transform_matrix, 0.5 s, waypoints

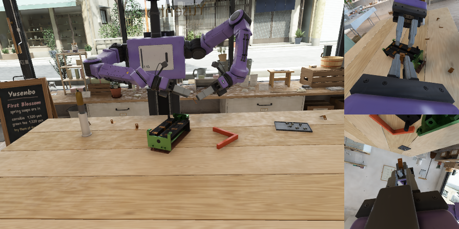R 537 178 194, -2 93 -38, -89 -18 -41, 26. L 534 236 176, 36 -85 -39, -89 -19 -41, 13. Base. Camera 1550 196 475, -93 -8 -35, -6 100 -6
right matrix: 0.447 -0.894 -0.018 0.537 -0.330 -0.184 0.926 0.178 -0.831 -0.408 -0.377 0.194; gripper: 0.026
left matrix: -0.272 -0.893 0.359 0.534 -0.498 -0.188 -0.846 0.236 0.823 -0.409 -0.394 0.176; gripper: 0.013
base: 0.000 0.000 0.000

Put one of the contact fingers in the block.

right matrix: 0.450 -0.892 -0.037 0.538 -0.312 -0.196 0.930 0.200 -0.837 -0.407 -0.366 0.185
left matrix: -0.272 -0.893 0.359 0.533 -0.498 -0.188 -0.846 0.236 0.823 -0.409 -0.394 0.176; gripper: 0.011
